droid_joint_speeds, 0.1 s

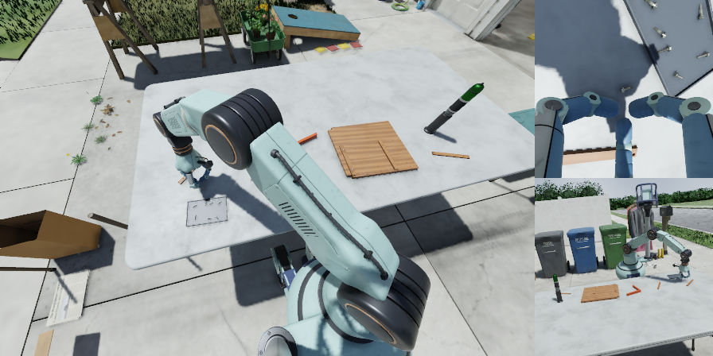R joints -36 50 66 7 70 -82, 407 380 27, -33 3 -94, -39 91 16, 13, tips 0 -14 133, 12 7 132, -13 7 133. Torso joints 180. Base. Head -14 62. Camera 41 194 650, 46 -11 -88, -24 -97 0

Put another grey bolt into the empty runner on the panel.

[0.02, -0.07, 0.18, 0.08, -0.16, 0.19, 0.91, 0.000, 0.000, 0.000, 0.000, 0.000, 0.000, 0.000, 0.000, 0.000, 0.000, 0.000, 0.000, 0.00, 0.00, 0.00]
